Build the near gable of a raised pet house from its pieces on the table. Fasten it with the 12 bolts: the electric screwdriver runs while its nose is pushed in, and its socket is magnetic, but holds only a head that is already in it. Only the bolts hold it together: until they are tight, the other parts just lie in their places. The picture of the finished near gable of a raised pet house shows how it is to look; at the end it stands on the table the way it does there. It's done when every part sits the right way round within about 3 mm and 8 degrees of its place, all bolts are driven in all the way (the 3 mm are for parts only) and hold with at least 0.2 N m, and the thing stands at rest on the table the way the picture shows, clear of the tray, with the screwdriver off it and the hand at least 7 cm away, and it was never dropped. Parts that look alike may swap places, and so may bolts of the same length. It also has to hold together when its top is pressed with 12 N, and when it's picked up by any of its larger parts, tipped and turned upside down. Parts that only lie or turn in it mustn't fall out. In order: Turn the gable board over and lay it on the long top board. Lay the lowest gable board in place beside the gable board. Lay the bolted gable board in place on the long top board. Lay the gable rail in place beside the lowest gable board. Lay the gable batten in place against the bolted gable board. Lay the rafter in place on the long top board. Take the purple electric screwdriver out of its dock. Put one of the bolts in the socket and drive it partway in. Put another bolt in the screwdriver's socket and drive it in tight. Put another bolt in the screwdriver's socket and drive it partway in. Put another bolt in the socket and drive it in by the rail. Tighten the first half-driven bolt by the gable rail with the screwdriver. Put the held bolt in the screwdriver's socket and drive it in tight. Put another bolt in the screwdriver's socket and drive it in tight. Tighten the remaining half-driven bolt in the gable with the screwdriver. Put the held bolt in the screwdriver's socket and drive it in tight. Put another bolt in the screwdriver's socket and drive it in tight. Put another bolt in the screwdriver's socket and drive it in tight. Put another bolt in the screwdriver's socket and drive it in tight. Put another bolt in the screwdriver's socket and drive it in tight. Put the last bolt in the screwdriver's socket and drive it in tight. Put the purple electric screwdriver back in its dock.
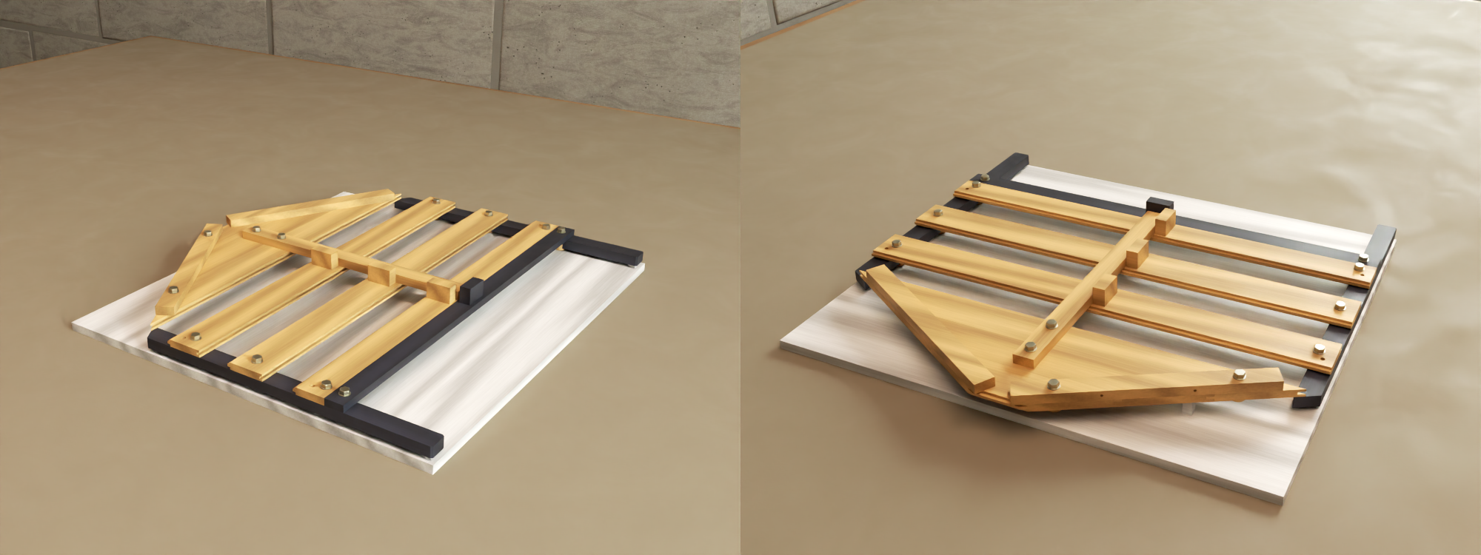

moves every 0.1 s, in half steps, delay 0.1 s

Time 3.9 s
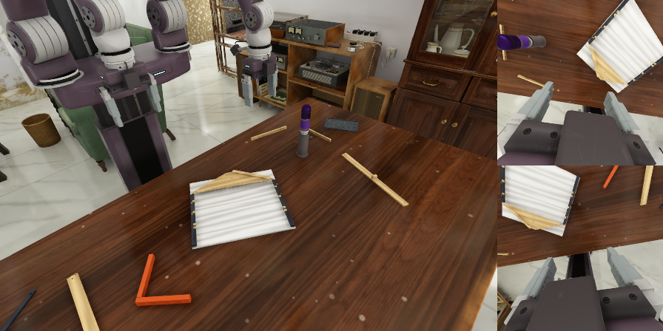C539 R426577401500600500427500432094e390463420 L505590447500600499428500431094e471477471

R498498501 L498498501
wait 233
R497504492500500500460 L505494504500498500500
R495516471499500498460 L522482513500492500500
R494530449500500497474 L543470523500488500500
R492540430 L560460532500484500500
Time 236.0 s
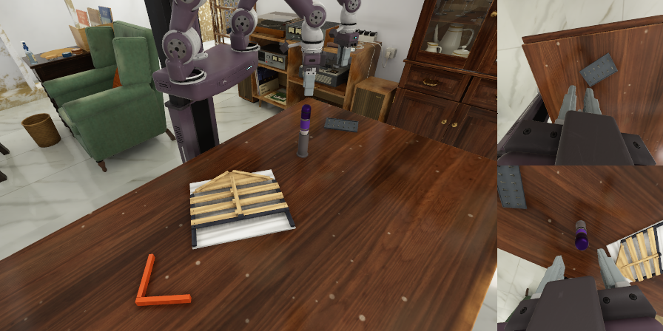C539 R547595472500600500490500400062e491497476 L598600548501600500542499409018e543499555

hold
hold
hold
hold
hold
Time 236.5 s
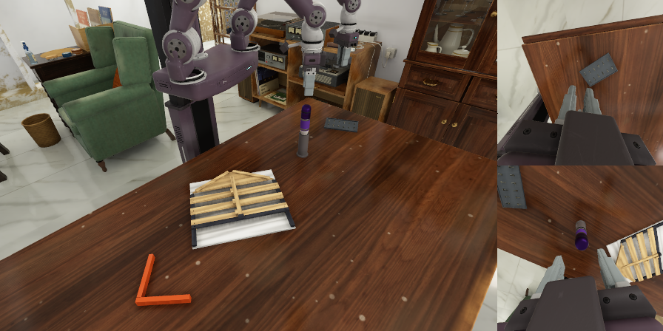C539 R547595471500600500490500400062e491497476 L597600548501600500542499409018e543499555

hold
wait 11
R498510497
R496526495
R496530495
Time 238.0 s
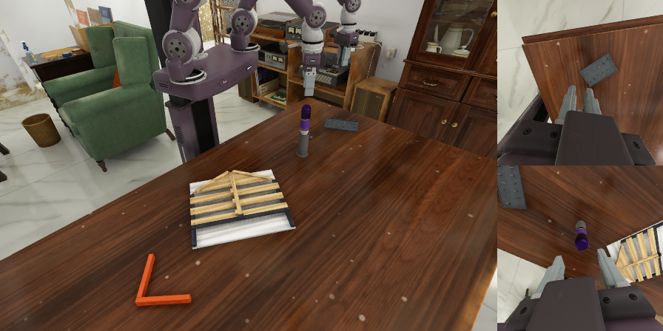C539 R547597471500600500490500400062e492498476 L597600548501600500542499409018e543499555

R496522495
R496514495
R496510498
R496506498
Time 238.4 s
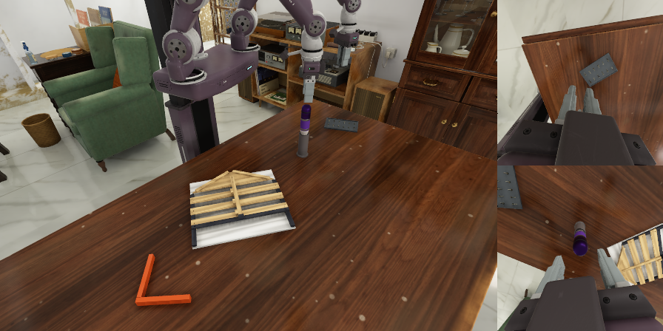C539 R547602470500600500490500400062e494500476 L597600548501600500542499409018e543499555

R497502500
R499500498
hold
hold
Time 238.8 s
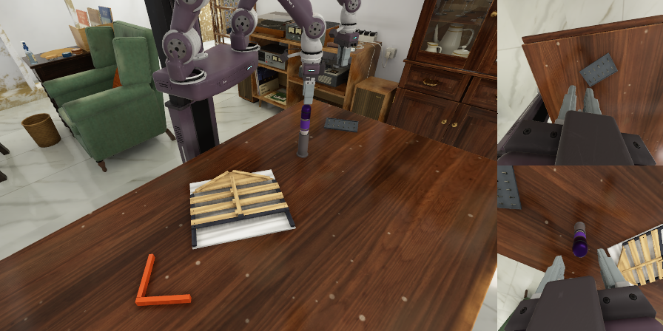C539 R547603470500600500490500400062e494500476 L597600548501600500542499409018e543499555

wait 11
R497500500500500500490
R497516500
R497538502
R498552501
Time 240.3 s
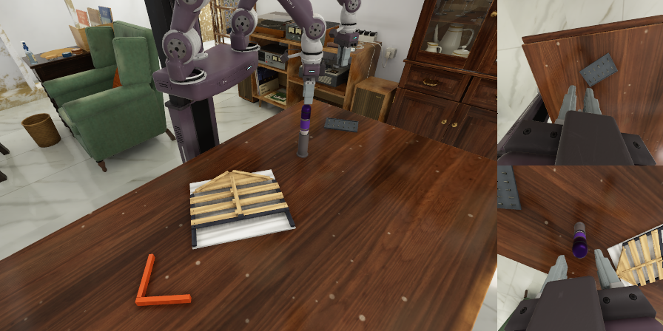C539 R547605470499600500490500400052e496502475 L597600548501600500542499409018e543499555

R497556500
R497556500
R496556498
R496554498
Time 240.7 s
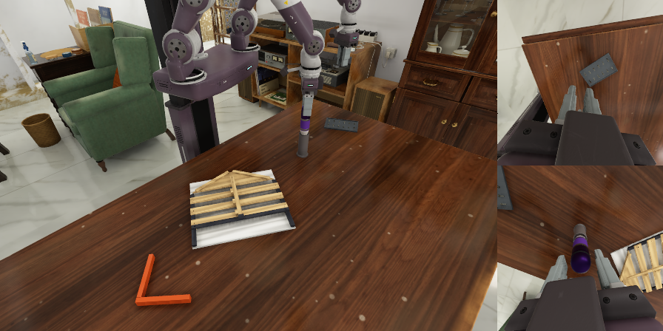C539 R547618470499600500490500400052e501510475 L597600548501600500542499409018e543499555

R496550498
R496540498
R499526498
R497514500
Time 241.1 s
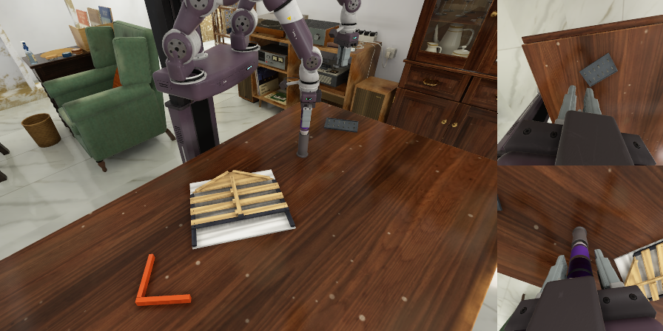C539 R547628470499600500490500400052e505516474 L597600548501600500542499409018e543499555

hold
hold
hold
R497498500499500498460
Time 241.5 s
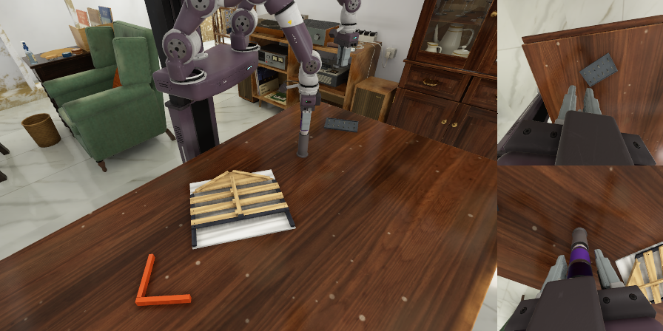C539 R547629470500600500490500400052e505516474 L597600548501600500542499409018e543499555

R499498498499500498460
R497498500500500500463
hold
hold
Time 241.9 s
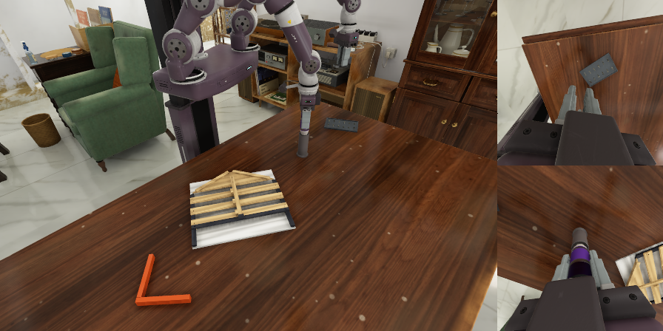C539 R547629470500600500490500400035e505516475 L597600548501600500542499409018e543499555

hold
hold
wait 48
L497498500500500500492
R499488498 L498512494502494499500
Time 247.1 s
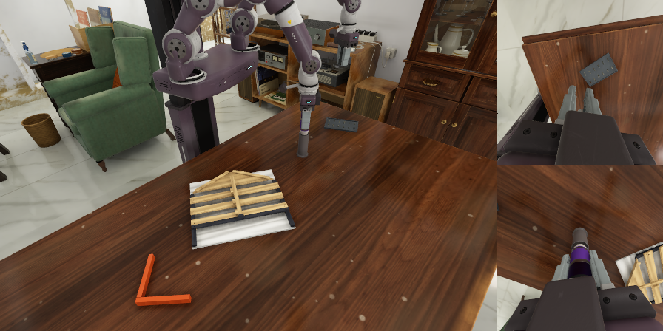C539 R547629470500600500490500400035e505516474 L597600548501600500542499409016e543499555

R499472498 L502534486504482499500
R498452501 L505558476506472498500
R498436501 L506576468506464495500
R501418502 L508586464508460494500
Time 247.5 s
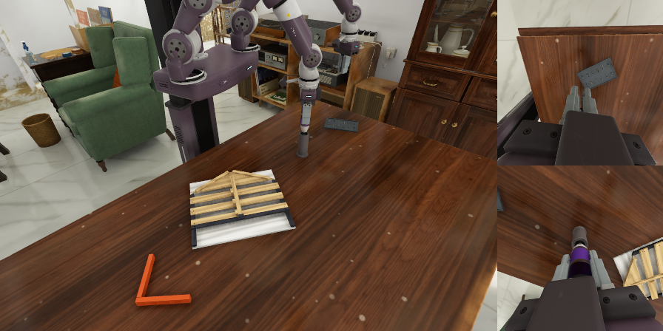C539 R547621470500600500490500400035e501510475 L599612543501600504559503419010e549506550

R501400502 L505588461508458494500
R500394500502502499500 L505584461508458491500
R496398495506504498500 L507584462507458490500
R493424488514510495500 L505584464506460488500
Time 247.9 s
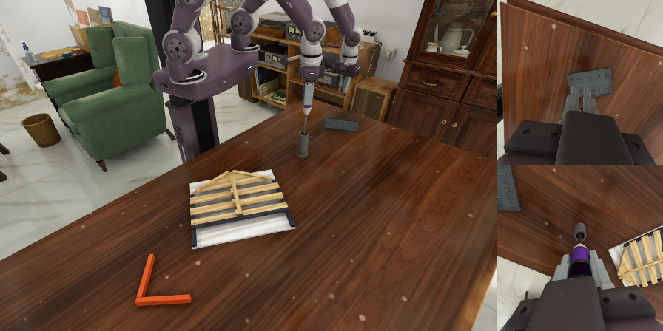C539 R547600470501600502489502401035e492498475 L600631535502599511581504442010e556521542

R488464481520516490500 L505584464506462488500
R487490477525518486500 L504570469504468489500
R489496476525518486500 L502546476501478492500
R487496477526518488500 L499526486501486494500
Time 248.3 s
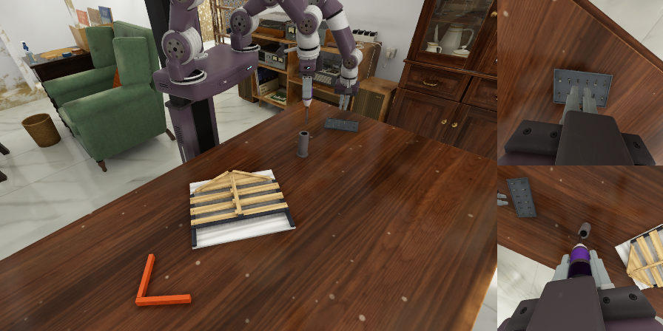C539 R545596466511598517477520405035e487495469 L601646529505599515593501462010e558534535

R485496481526518488500 L498514494502492496500
R485496481525518486500 L499506498500496497500
R487496480525516486500
R486496478526514488500
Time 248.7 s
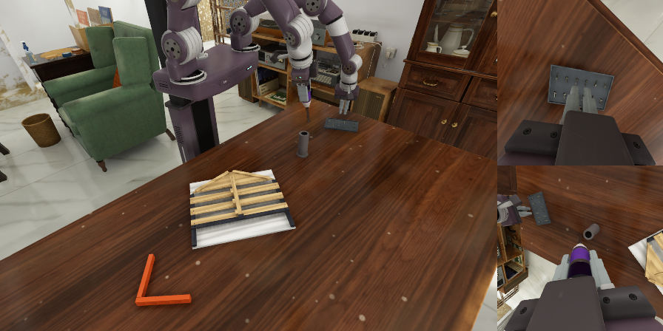C539 R543596462524591533468540414035e482495463 L601649528506599516594500466010e559536534

R487496477526514488500 L499498498
R486496478526514488500
R485496481524512489500
R486496485520510493500
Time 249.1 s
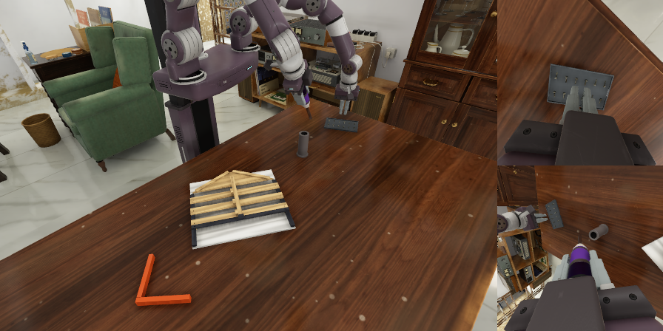C539 R540595457536581547465558427035e480498456 L601649528506599516594499466010e559537534

R492496489514506495500
R494496495509502496500
R496496498505502496500
R494498499
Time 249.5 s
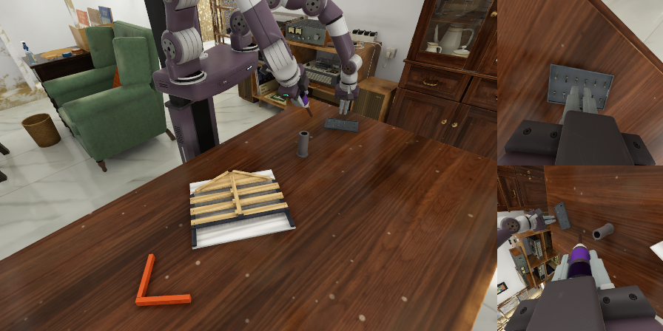C539 R539595455540576552465565433035e479499453 L601649528506599516594499466010e559537534

R494498499502502499500
hold
L498498501
hold
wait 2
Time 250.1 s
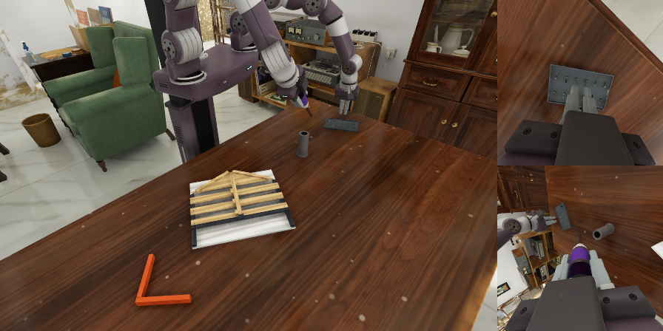C539 R539595455541575552464565433035e479499452 L602649528506599516594499466010e559537534

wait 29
L499510496500502500500
L502526486500504500500
L505536481500506500500
L505538481500506500500
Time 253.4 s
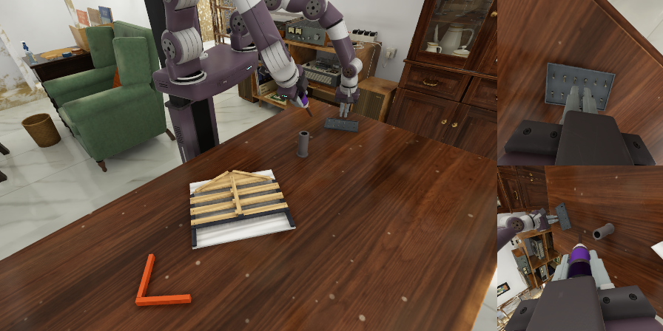C539 R539595455541575552464565433035e479499452 L602654525506599516593500464010e559542533

L504538482499506498500
L502536486
L500524493499502498500
hold
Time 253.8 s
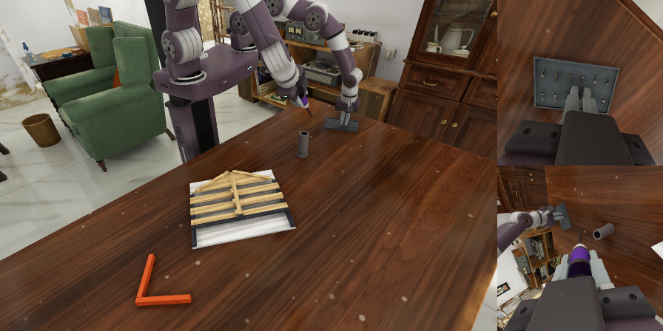C539 R539595455541575552464565433035e479499452 L603661522507599515592500461010e560550531

hold
hold
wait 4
L500498500
L500500500
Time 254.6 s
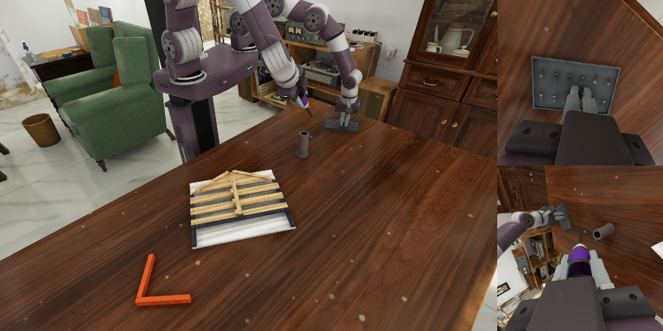C539 R539595455541575552464565433035e479499452 L603662522507599515592499461010e560550531

L500502500
L497502500
L497500500
L498500501
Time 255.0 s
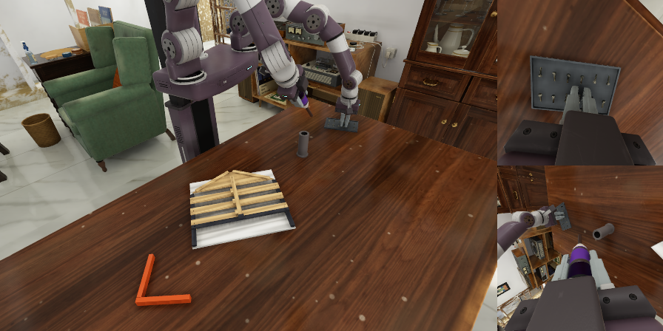C539 R539595455541575552464565433035e479499452 L603662522507599515592499461010e560550531

hold
L500500500
L500502500
L498498501
hold
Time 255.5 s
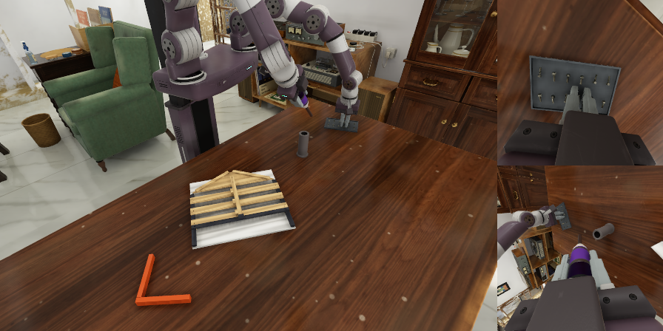C539 R539595455541575552464565433035e479499452 L603663522507599515592500461010e560551531

hold
hold
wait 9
L498498501500500500497
hold
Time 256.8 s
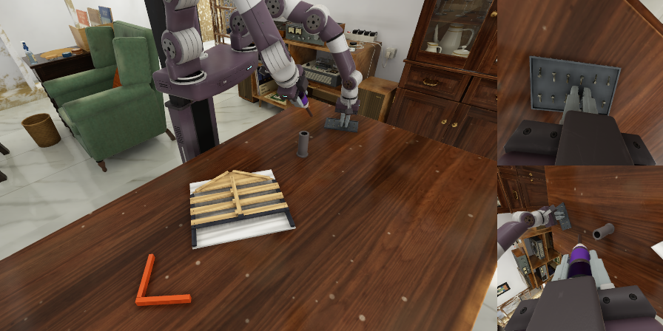C539 R539595455541575552464565433035e479499452 L603663522507599515592499461010e560551531

L498496501500502500500
hold
L497498500498500501500
L496500498491500504500
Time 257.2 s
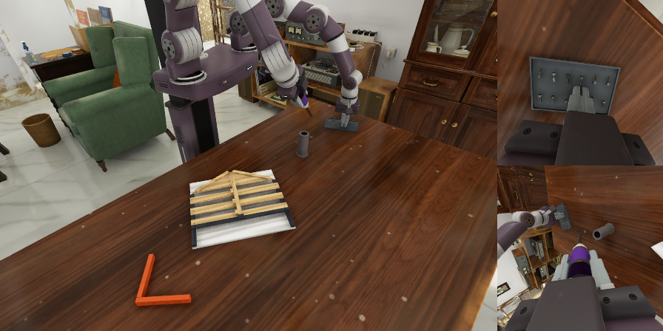C539 R539595455541575552464565433035e479499452 L603662522507599515592500460003e560550531

L498500497485500506500
L498500497482500506500
L495502496483500508500
hold
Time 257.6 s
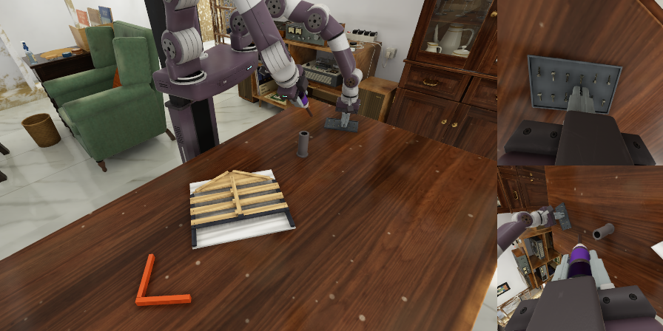C539 R539595455541575552464565433035e479499452 L603663521503600505592500460003e562550534

L497502500
hold
hold
L498502501500500500495
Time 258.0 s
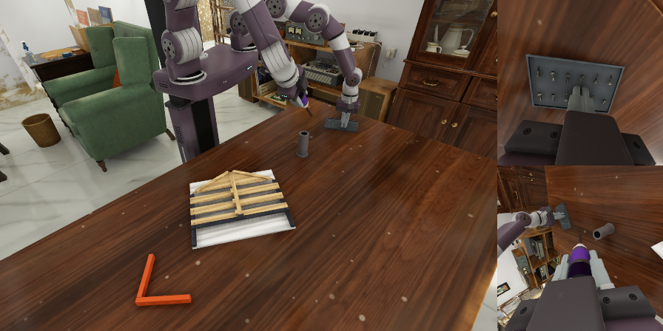C539 R539595455541575552464565433035e479499452 L603663521501600502592500460003e562551535

hold
hold
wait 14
L497500500
L498478497499500498500
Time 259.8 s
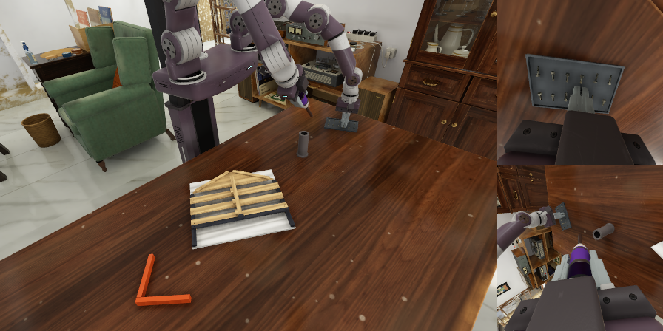C539 R539595455541575552464565433035e479499452 L603663521501600502592500460002e562551535

L494448492496500498500
R494496499 L480432470487500500500
R493496498 L459432446476502501500
L443440425466504501500
